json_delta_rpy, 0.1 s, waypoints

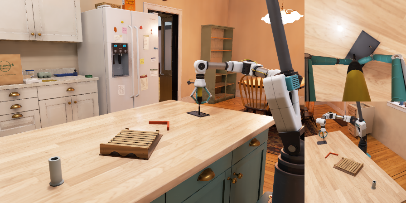R 656 -153 69, 2 -3 -100, -18 -98 3, 20, tips 0 -17 166, 13 7 166, -15 8 166. Base. Camera -243 1280 446, 68 -71 -20, -72 -69 -1

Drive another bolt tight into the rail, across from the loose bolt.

{"arm": {"position": {"x": -2.3, "y": -1.0, "z": 0.7}, "rotation": {"roll": -0.4, "pitch": -0.1, "yaw": -35.1}, "grip": 0.03, "thumb": {"thumb_x": 0.0, "thumb_y": 22.4, "thumb_z": -15.8}, "index": {"index_x": -19.1, "index_y": -10.1, "index_z": -15.0}, "middle": {"middle_x": 27.8, "middle_y": -18.9, "middle_z": -24.0}}, "base": {"forward": 0.0, "left": -0.8, "turn_left": 0.0}}
